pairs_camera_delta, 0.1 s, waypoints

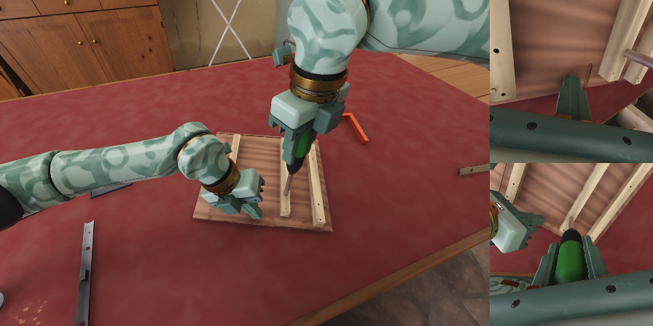R 92 -21 375, 1 64 76, 79 -47 39, 30. L 24 110 466, 49 62 61, 85 -21 -48, 0. Base. Head -8 50. Camera 1210, 0 -64 -77

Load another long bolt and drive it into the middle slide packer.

R: position x=+0 y=-1 z=-2 rotation rx=-0.1 ry=-0.4 rz=+0.7 grip=-10 | L: position x=+0 y=+3 z=+2 rotation rx=-0.1 ry=+0.0 rz=+0.2 | base forward=+0 left=+0 turn_left=+0.0 | head pan=+0.1 tilt=+0.0
